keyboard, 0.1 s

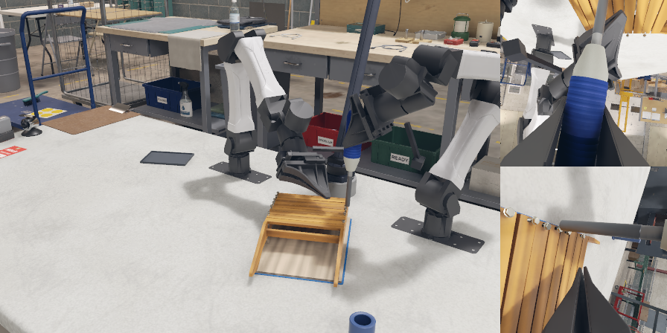R 163 511 1069, 18 51 -84, 27 -85 -45, 3. L 214 390 1072, -72 48 50, -59 -4 -81, 37. Camera 618, -1 38 92, 100 2 0

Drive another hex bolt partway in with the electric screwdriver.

L> x10
